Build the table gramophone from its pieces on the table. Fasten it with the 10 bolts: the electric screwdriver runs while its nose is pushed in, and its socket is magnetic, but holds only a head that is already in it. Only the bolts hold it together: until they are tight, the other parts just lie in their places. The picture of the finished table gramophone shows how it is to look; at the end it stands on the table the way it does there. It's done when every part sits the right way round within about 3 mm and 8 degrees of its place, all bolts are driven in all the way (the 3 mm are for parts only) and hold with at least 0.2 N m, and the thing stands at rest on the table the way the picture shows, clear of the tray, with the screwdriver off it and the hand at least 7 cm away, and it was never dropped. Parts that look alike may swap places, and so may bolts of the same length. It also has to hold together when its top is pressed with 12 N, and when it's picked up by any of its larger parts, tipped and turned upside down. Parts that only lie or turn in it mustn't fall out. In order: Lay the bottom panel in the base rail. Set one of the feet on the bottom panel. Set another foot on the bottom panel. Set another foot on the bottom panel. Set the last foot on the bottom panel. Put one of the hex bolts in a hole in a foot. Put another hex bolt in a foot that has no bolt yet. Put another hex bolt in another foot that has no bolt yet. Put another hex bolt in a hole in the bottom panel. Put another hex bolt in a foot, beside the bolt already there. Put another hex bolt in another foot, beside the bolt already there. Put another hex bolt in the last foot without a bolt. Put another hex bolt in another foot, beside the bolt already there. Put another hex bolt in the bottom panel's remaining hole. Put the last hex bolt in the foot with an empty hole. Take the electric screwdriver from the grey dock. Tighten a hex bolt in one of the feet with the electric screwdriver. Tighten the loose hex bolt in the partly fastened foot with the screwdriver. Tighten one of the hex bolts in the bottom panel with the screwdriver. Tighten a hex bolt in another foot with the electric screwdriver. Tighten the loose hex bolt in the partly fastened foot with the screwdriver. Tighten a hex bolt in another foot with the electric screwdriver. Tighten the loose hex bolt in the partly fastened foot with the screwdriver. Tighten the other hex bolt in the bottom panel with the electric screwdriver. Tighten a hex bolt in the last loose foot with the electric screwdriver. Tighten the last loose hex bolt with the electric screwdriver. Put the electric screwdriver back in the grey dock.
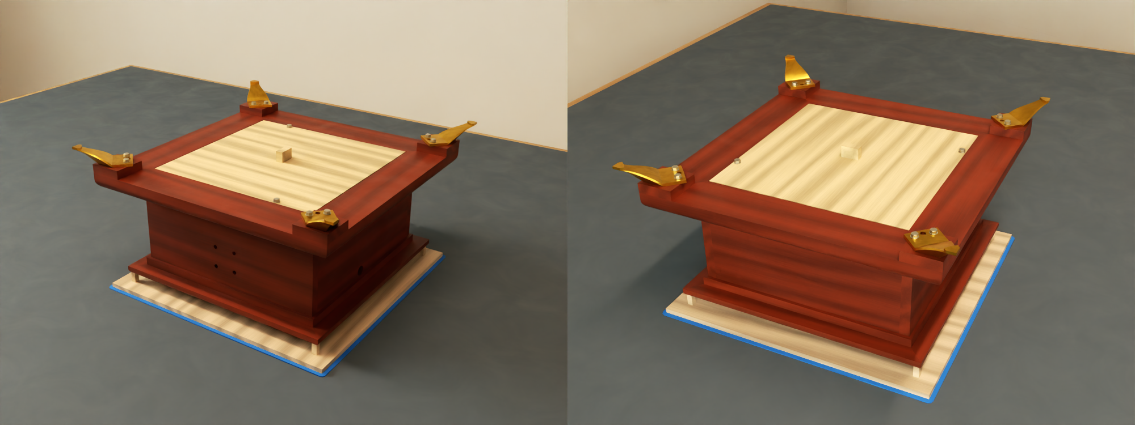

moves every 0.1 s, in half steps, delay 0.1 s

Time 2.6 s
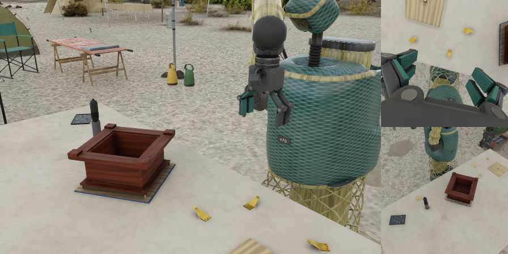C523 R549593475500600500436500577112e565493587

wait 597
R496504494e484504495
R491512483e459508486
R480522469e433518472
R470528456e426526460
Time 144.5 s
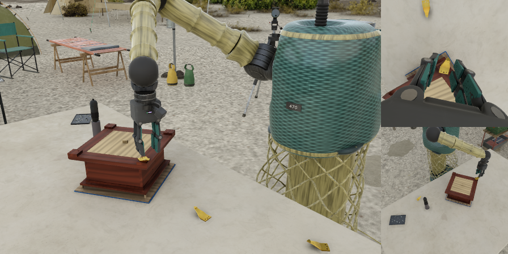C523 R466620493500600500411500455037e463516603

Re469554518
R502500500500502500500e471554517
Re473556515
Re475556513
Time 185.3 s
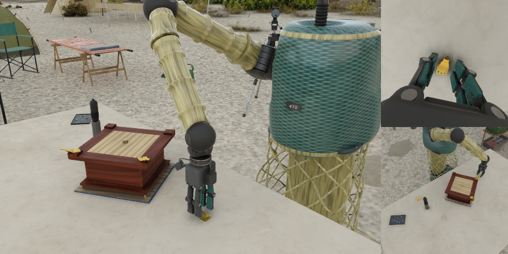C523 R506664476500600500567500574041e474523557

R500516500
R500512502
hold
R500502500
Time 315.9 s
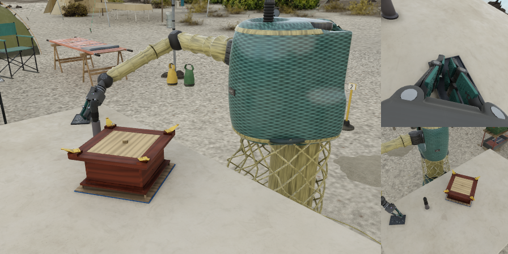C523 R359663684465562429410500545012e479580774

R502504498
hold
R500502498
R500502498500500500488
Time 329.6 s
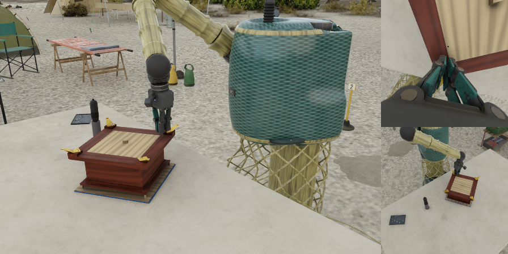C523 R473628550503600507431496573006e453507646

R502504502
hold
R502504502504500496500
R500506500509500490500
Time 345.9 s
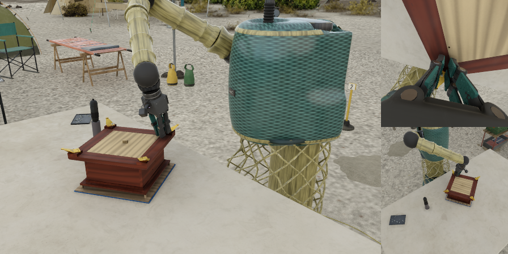C523 R473630550518596522431496572012e448517641

R492456508500502502500e505480524
R481450517498502502500
R466454532496500504500
R452464546494500508500
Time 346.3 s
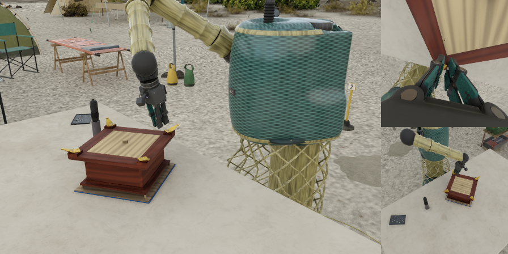C523 R470621553517596521431496573012e449513647

R441474561491500510500e497484588
R432482569489500509500
R426488572489500509500
R424490568489502509500e501498596
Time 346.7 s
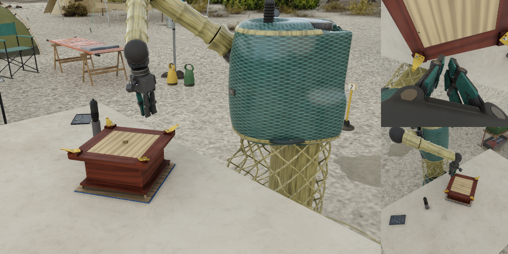C523 R456616566510599514432497573012e449509665

R428494568489502511500
R428496572489500511500e505506594
R428492572489500511500
R426490570491502512500e509512593
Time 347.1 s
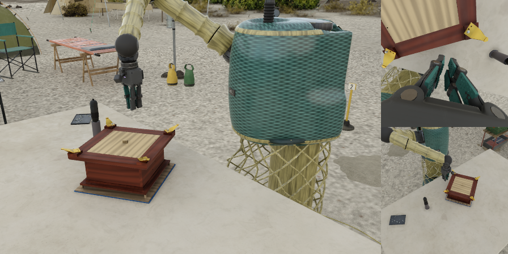C523 R441614582503600505432498574012e450509686

R428488570491502512500
R428488570489500511500e515516591
R430488570489500511500
R432490571489502511500e519522587
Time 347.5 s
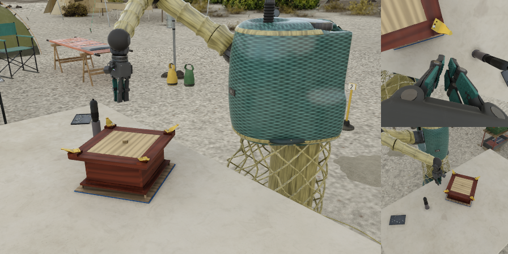C523 R425612597495600497433498574012e453512706

R432490569491502512500
R428488568491500512500e520530579
R428488570489500511500
R428492570489502511500
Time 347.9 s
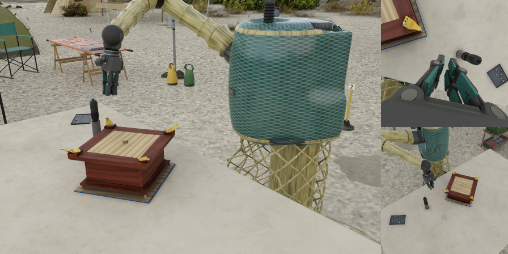C523 R410610613487599490434499575012e458517724

R428494570489502511500e522534569
R428498568491502512500
R426502570491502512500e519542561
R426510570489502513500
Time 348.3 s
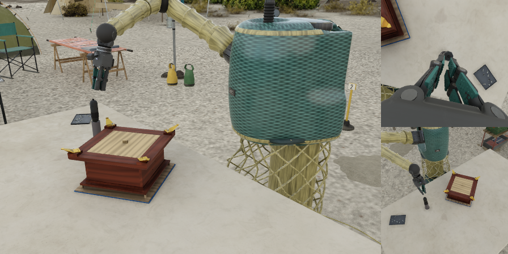C523 R395609629478596482435499576012e463525740

R432528567489502511500
R439542561491502512500e510548543
R443554555493500510500
R445560555491500510500
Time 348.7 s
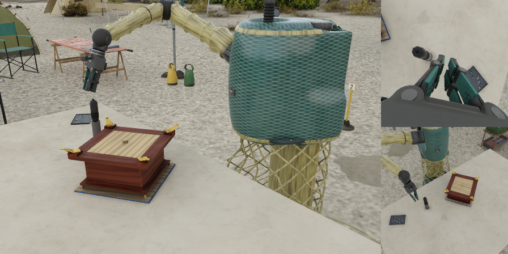C523 R380616643471593476436499576012e466535751

R447564553491502510500
R447566551491502510500e503550526
R447570549491502510500
R447570551491502510500
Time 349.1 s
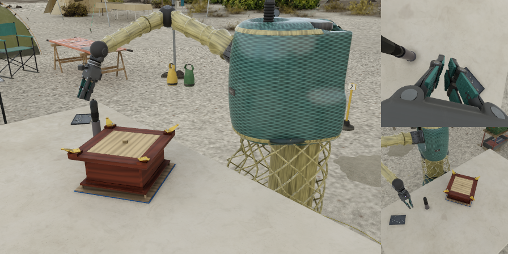C523 R369630655465589470436500577012e467545757

R447570553493502510500
R447568551493500510500e497546512
R447568549491500510500
R452564546491502510500
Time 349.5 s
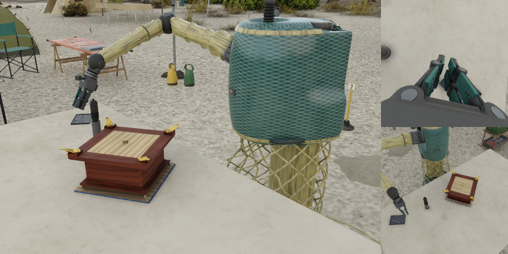C523 R357645667459585466436500577012e467555760

R460556536494502508500
R471548526496502506500
R483538515
R494530508
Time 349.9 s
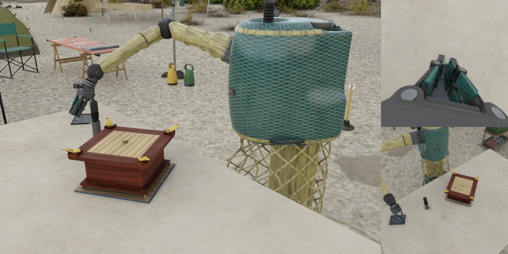C523 R349657675455582463437501578012e465562760

R498516502500500502500
hold
hold
hold
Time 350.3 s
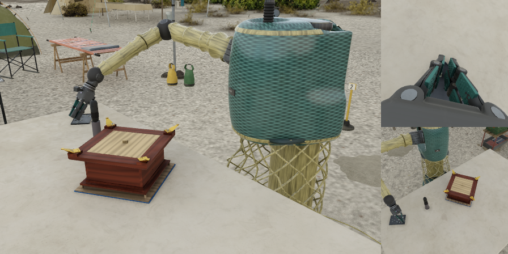C523 R348660676455581463437500578012e465563760

hold
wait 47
R502500498498500502500
R504502500489500511500e517520521
R506504504483500521500
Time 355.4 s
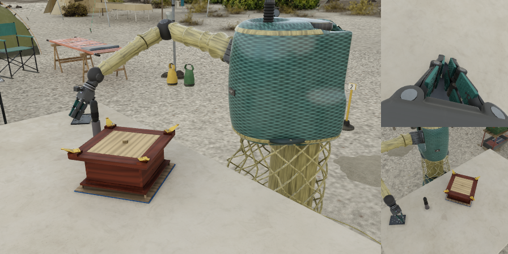C523 R348660675454581462437500578012e465564760

R508506508481500527500
R508506506479500527500
R508508504479500525500e526536529
R508508504481500523500
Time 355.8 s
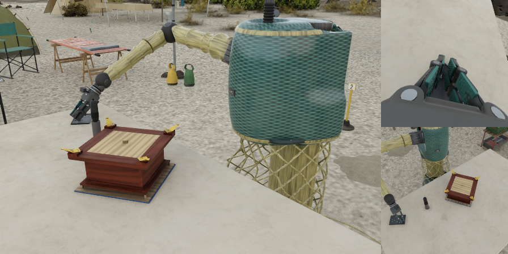C523 R349661677441566453437500578012e471569766

R506508504487500515500
R504508502
R500504498
R500502498
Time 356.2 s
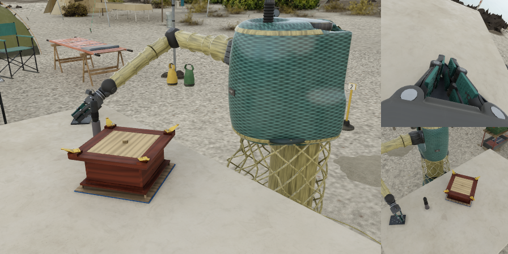C523 R350663678435554447437500578012e475577771

R502502498
hold
hold
R500502500500500500488
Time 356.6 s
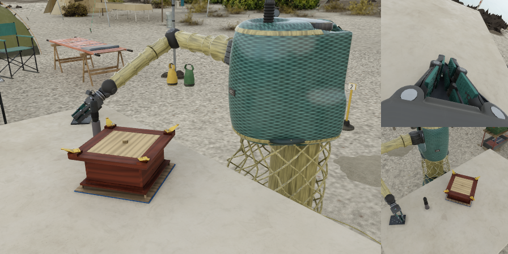C523 R351664677434554447437500578012e475577771

hold
hold
hold
hold
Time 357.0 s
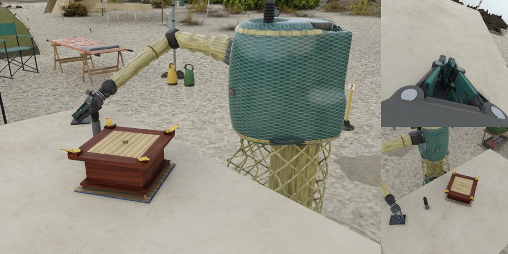C523 R351664677434554447437500578006e475577771

hold
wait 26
R502494498
R502482498
R504466494
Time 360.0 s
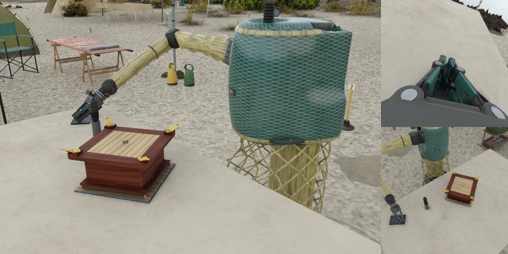C523 R351663677434554447437500578006e475577771

R509452486502500498500
R513446479502502496500
R518440469502502496500
R526438459504502494500
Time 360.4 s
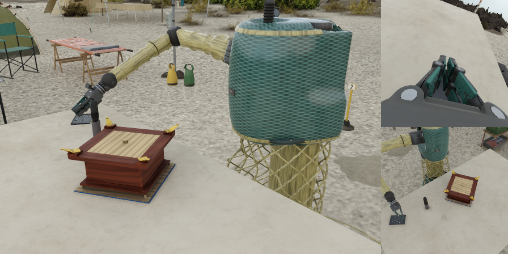C523 R353653674435556448438500578006e477574772

R535430450504504492500
R539426442504506492500
R539424436504506492500
R538426434504504492500
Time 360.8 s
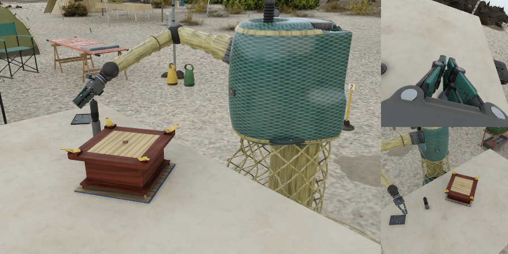C523 R360638663436560452441501581006e478571773

R536424434505504490500
R537422436505506490500
R539422438507506490500
R541426436507504490500e478462471
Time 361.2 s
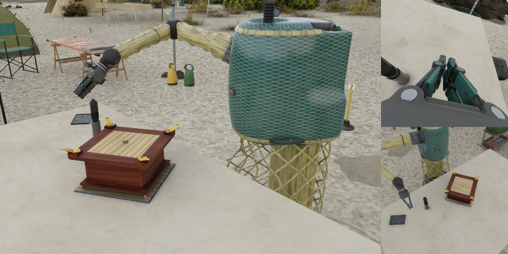C523 R368622650438566457444502583006e475564769

R542432430505504490500
R544448422505506488500
R547460412505506488500
R551478409507508488500e451454433
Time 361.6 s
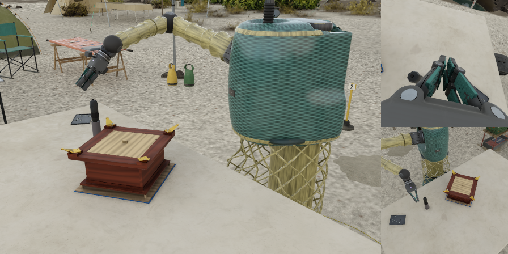C523 R377609634442572462448503585006e469554762

R553490409507508486500
R555500409505506486500
R557504411505506486500e456462422
R557502411505506486500
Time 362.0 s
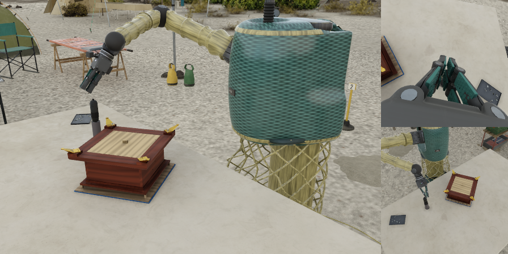C523 R388607615447579468453504588006e459544747

R555502411505506486500
R553502413505508486500e463466410
R553504413505508486500
R555508413505506486500e469476408
